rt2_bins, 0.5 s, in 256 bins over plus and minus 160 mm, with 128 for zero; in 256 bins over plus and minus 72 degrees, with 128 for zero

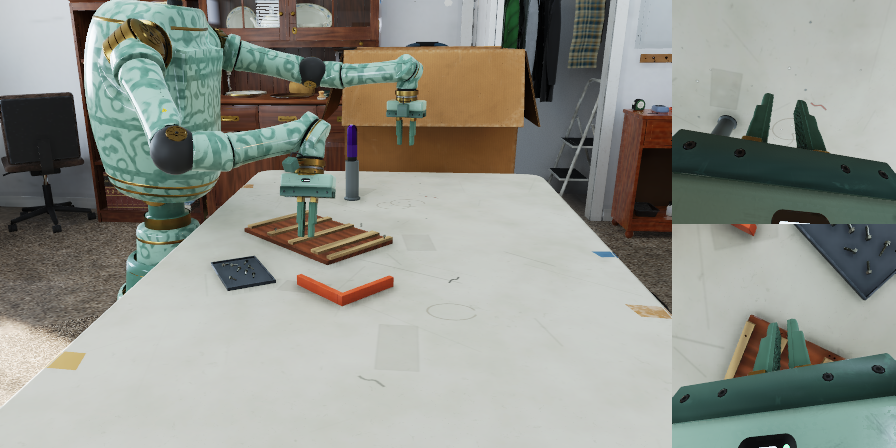R 457 -336 63, -1 -32 -95, -100 5 -1, 10. L 651 298 152, 0 0 -100, 97 -26 0, 26. Base. Camera 682 -1514 458, -13 94 -30, 99 13 -1

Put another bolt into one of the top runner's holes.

0 70 86 128 85 130 152 232 128 128 128 128 128 128 195 128 128 128
